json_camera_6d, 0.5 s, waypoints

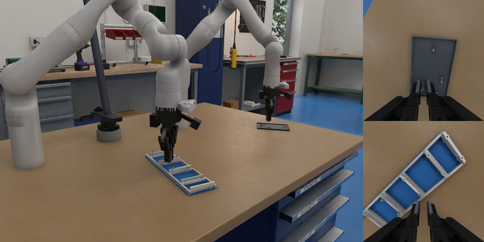R -38 96 910, -1 96 27, -24 26 -93, 14. L 421 -26 1460, 0 96 26, -14 26 -96, 10. Camera 408, 1 -96 -26
{"right": {"position": [-0.038, 0.096, 0.910], "rotation": [0.970, 0.071, -0.234, -0.245, 0.258, -0.935], "gripper": 0.014}, "left": {"position": [0.421, -0.026, 1.460], "rotation": [0.990, 0.041, -0.133, -0.139, 0.262, -0.955], "gripper": 0.010}}

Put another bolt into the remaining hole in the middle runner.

{"right": {"position": [-0.095, 0.084, 0.889], "rotation": [0.967, -0.061, 0.246, 0.253, 0.259, -0.932], "gripper": 0.014}, "left": {"position": [0.419, -0.015, 1.465], "rotation": [0.991, 0.044, -0.130, -0.137, 0.262, -0.955], "gripper": 0.010}}
